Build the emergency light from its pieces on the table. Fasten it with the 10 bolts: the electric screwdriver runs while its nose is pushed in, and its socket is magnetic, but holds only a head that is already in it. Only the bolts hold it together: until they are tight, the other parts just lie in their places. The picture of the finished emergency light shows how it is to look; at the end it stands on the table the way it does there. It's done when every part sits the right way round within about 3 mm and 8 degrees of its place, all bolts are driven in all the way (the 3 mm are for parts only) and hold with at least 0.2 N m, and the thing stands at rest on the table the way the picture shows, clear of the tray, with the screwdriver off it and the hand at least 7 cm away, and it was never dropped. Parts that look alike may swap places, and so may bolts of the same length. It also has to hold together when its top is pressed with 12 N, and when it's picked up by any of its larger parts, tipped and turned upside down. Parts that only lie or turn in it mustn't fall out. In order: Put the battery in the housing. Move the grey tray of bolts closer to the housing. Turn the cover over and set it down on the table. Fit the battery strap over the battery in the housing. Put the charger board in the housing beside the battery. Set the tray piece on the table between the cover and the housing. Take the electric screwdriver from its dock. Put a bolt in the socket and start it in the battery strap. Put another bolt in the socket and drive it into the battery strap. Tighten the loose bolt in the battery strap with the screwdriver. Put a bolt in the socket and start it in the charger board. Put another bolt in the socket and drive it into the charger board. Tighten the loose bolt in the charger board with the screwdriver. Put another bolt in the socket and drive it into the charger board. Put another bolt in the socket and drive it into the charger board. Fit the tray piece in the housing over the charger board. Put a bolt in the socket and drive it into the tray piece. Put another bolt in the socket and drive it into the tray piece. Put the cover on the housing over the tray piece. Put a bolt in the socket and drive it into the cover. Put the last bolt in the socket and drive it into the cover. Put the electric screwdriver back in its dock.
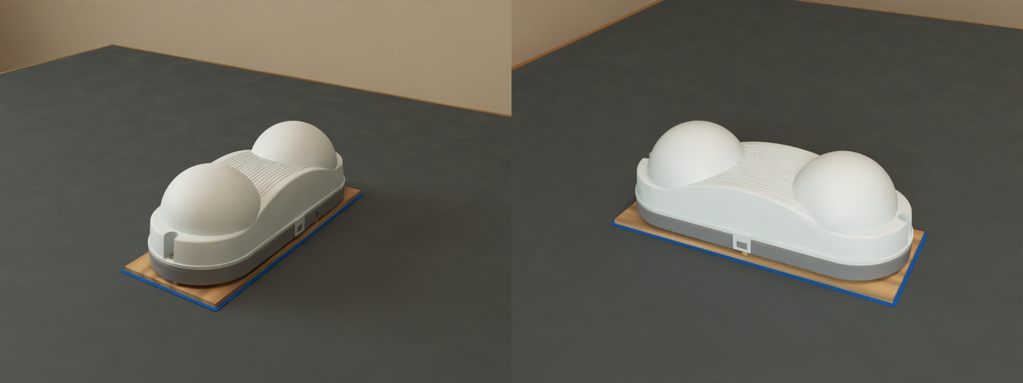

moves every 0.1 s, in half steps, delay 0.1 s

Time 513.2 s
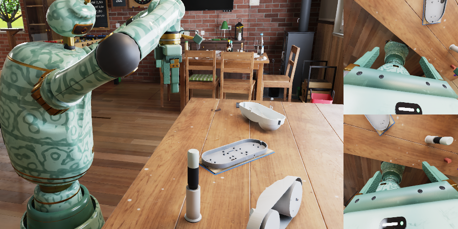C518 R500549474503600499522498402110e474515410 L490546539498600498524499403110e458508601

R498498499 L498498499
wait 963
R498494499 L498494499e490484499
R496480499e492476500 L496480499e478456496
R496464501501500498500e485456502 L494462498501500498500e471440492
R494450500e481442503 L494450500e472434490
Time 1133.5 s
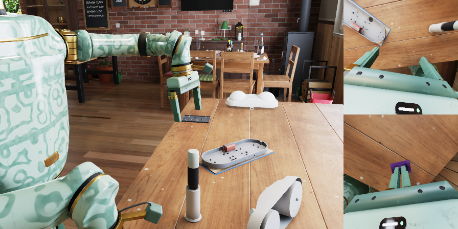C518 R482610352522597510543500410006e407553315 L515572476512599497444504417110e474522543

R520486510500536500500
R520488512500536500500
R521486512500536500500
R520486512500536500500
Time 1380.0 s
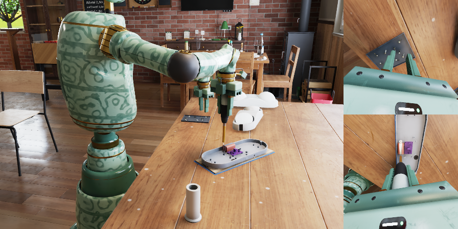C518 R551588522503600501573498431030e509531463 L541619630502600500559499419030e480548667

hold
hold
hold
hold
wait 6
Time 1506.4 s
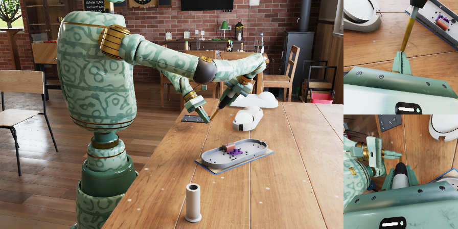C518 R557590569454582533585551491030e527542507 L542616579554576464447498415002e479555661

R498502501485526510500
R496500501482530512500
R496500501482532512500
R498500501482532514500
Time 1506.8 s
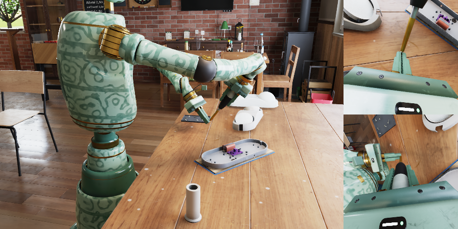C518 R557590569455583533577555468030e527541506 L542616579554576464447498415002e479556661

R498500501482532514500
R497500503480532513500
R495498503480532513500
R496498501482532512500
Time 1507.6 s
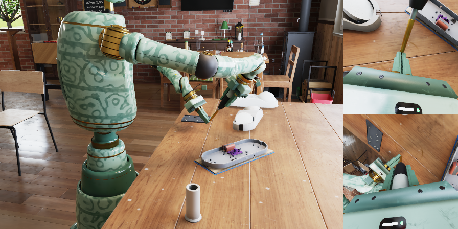C518 R557590569455584531540550423030e528537506 L542616579554576464447498415001e479556661

R496496501482532512500
R498498499482532514500
R498498499489522509500
R498498501499502502500
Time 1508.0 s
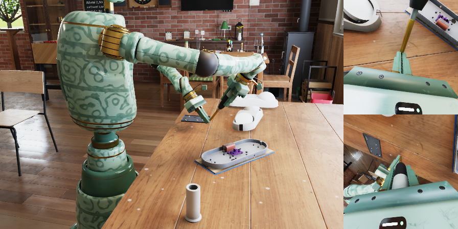C518 R557590569455584530516541410030e529535505 L542616579554576464447498415002e479555661

R498498501502494499500
R498498501502496499500
R498498499
hold
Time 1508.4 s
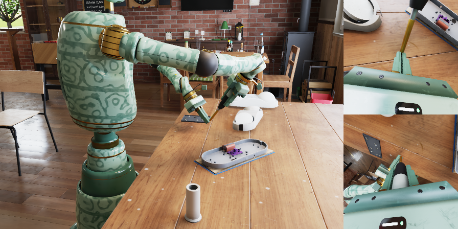C518 R557590569455584530518542411030e529535505 L542616579554576464447498415002e479555661

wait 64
R498498499
hold
hold
hold
L500498500500500500515
L500500500500500500508
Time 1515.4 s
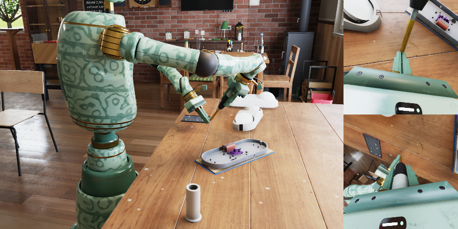C518 R557590569455584531518542411030e529536505 L542616579554576464447498415002e479556661

hold
R500498500 L498500499
hold
L498498499
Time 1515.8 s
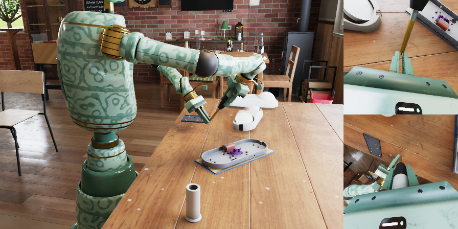C518 R557590569455584531518542411030e529536505 L542616579554576464447498415010e479555660

hold
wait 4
R501494498
R504490495
R506484493
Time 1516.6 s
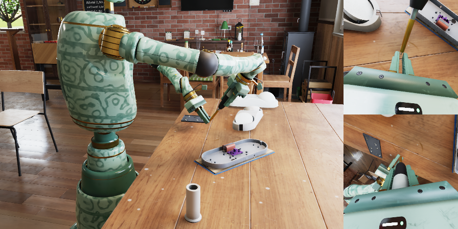C518 R557590568455584531518542411030e529535505 L542616579554576464447498415010e479556660

R510478493
R513476483499496498500 L496496501
R513476468496492491500 L493492504
R512480451494486484500 L491486510499496502500
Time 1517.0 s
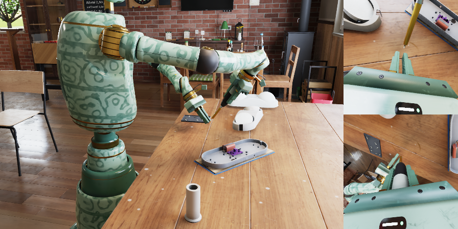C518 R560586565456585529521541411030e529533505 L542616579554576464447498415010e479555661

R509486438493482479500 L486484519498492506500
R507488429492480475500 L489488530499484510500
R510488426492478475500 L496498538500476515500
R513488425492478475500 L499504541501472519500
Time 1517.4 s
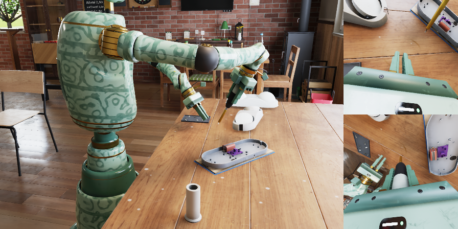C518 R562583552468593519539531413030e528530495 L540613584553578468455495411010e478554664

R513490425491478474500 L500506544500472521500e507486506
R511490424491478474500 L502506544500472521500
R511490424491478474500 L501506542500470521500
R512496429492478477500 L501504540501470519500
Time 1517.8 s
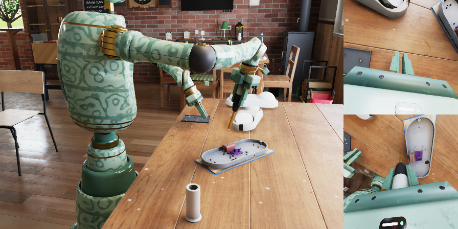C518 R565581535484598509557517420030e524528483 L540615594546586479476489404010e478552666

R511510430492478477500 L499504539501470519521
R510526441493482479500 L501504542500472521500
R505540452494486484500 L501504542500472521500
R502538469497492489500 L501504542500470521500
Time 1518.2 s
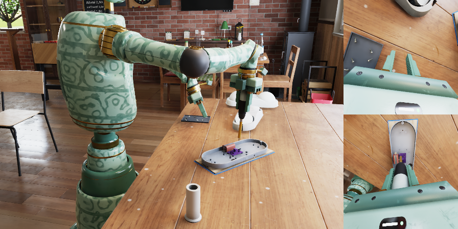C518 R568587520501600502571501430030e516530471 L541616604535593489502488401031e479550667

R500528485 L501504540500470521500
R499514496 L501504540501472519500
L499506541501472519500
L497506541500470521500
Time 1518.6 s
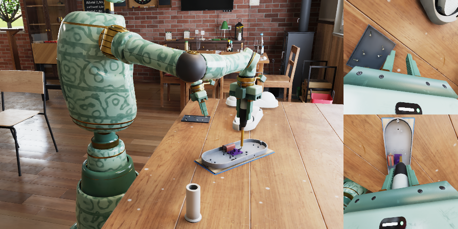C518 R568591518503600501572499430030e515532470 L541618613522597496525490404031e480548666

L497502539500470521500
L497500539500472521500
R499496502500498500500 L497502539501472519500
L499502533500476516500
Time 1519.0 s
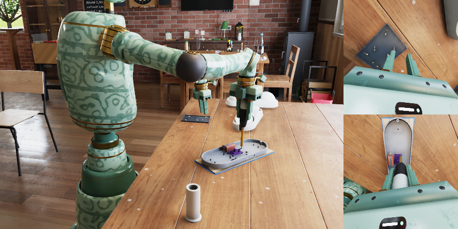C518 R568591518503600501572499431030e515532470 L541619621508600499547496412031e481546666

L500500523501482511500
R498498499 L499500512500490506500
L499500504
hold
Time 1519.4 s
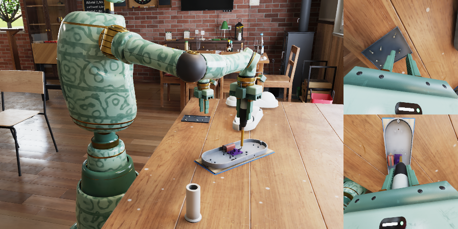C518 R568591519503600501572499431030e515532470 L541619624502600499554498416031e482546665

hold
hold
hold
hold
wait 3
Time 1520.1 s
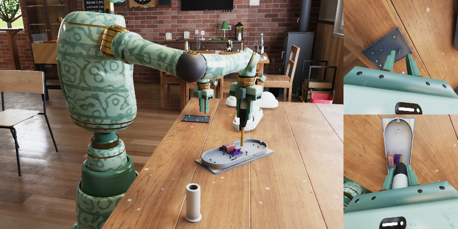C518 R568591519503600501572499431030e515532470 L541619624502600499554498416031e482546665

hold
hold
hold
hold
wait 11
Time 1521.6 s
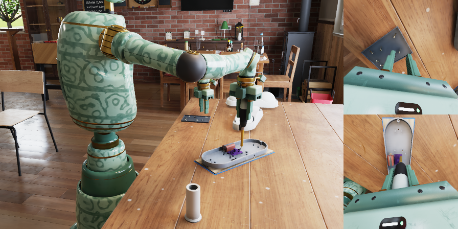C518 R568591519503600501572499431030e515532470 L541619624502600499554498416031e482546665

hold
hold
hold
hold
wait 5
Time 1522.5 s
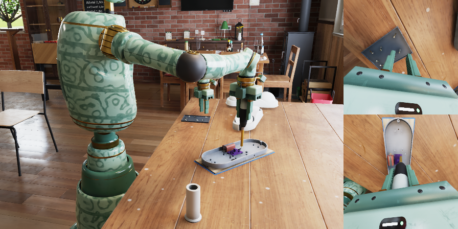C518 R568591519503600501572499431030e515532470 L541619624502600499554498416031e482546665

hold
hold
hold
hold
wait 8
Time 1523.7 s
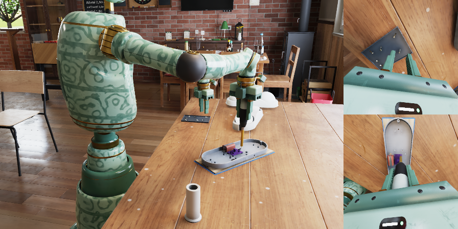C518 R568591519503600501572499431030e515532470 L541619624502600499554498416031e482546665

hold
hold
hold
hold
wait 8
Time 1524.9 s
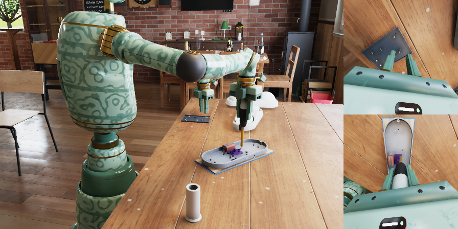C518 R568591519503600501572499431030e515532470 L541619624502600499554498416031e482546665

hold
hold
hold
hold
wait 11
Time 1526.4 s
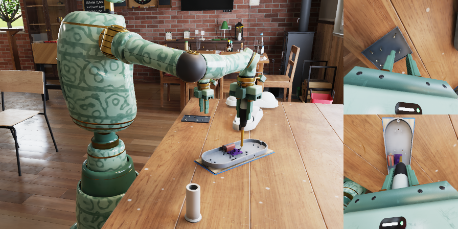C518 R568591519503600501572499431030e515532470 L541619624502600499554498416031e482546665

hold
hold
hold
hold
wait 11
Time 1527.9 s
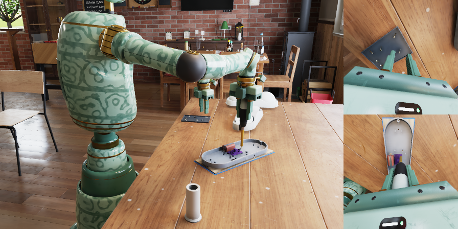C518 R568591519503600501572499431030e515532470 L541619624502600499554498416031e482546665

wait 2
R500498500 L498500501500500500479
R500502500 L499508502
R502506501 L499518502
R502510499 L499530502502502501500
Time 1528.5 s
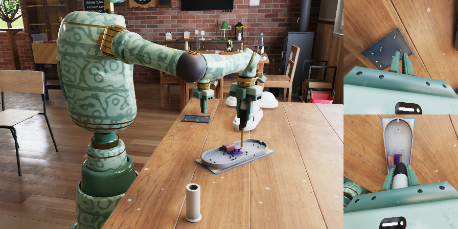C518 R568592519503600501572499431030e515532470 L541620625502600499554498416009e482546665

R501510498 L501536502
R500508500 L501532502500502500500
R499504502 L499526502
R499500502 L499518502
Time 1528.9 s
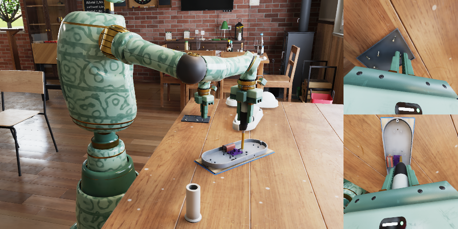C518 R569594519503600501572499431030e515534470 L541628625501600500553499415009e481551661

R500498500 L501512502
L500506500
R498498499 L498502499
L498500499
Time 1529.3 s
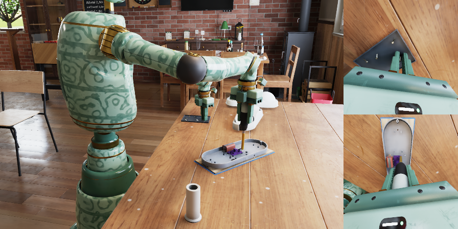C518 R569594518503600501572499431030e515534471 L541630625502600500553499415009e481552661

R498498499
hold
R500500500
R500500500
R500500500
R498500499
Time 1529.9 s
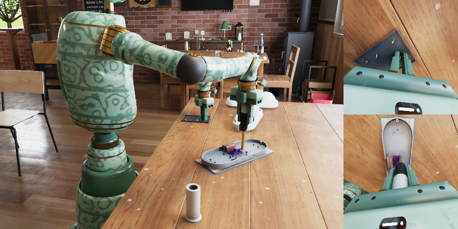C518 R569595518503600501572499431030e515534471 L541630625502600500553499415009e481552661

hold
hold
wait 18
R499500502
hold
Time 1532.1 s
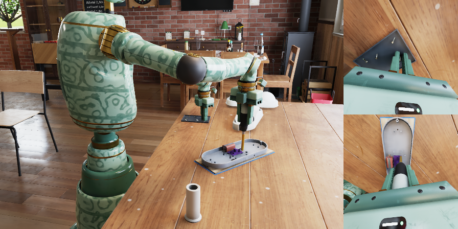C518 R569595518503600501572499431030e515534471 L541630625502600500553499415009e481552661

R498500499
hold
hold
R500498500
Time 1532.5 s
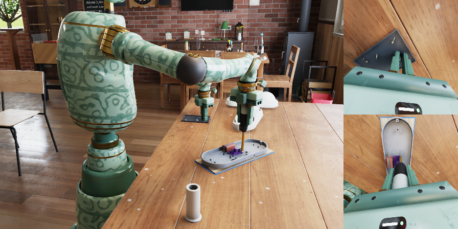C518 R569596518503600501572499431030e515534471 L541630625502600500553499415009e481552661

hold
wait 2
R498500501
hold
hold
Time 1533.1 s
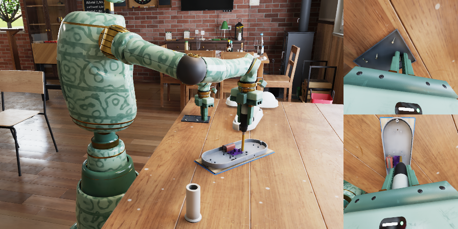C518 R569596519503600501572499431030e515534471 L541630625502600500553499415009e481552661

R499500498
hold
hold
R501500498498500499500
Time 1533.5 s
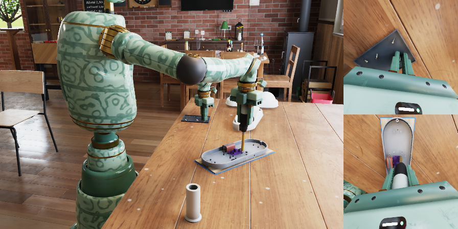C518 R569596518503600502572499431030e515534471 L541630625502600500553499415009e481552661

hold
R500502500
R498502501
hold
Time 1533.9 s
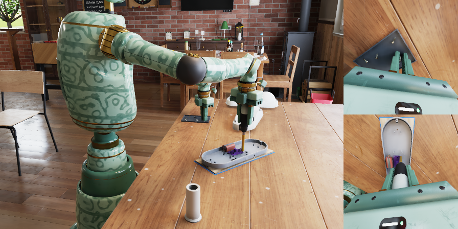C518 R569596518503600501572498431030e515534471 L541630625502600500553499415009e481552661

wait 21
R498500501
R498498501
hold
hold
R498500501
hold
